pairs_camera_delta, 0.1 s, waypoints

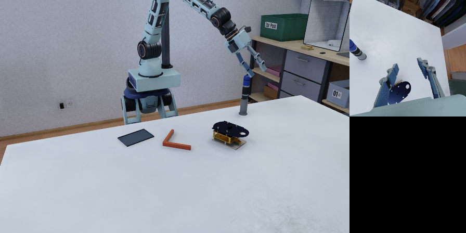R 368 -210 1251, 60 78 17, 48 -18 -86, 64. Base. Camera 663, -1 -90 -43

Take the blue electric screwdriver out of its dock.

position x=+14 y=-13 z=+17 rotation rx=-5.2 ry=-3.3 rz=+4.6 | base forward=+0 left=-1 turn_left=+0.0
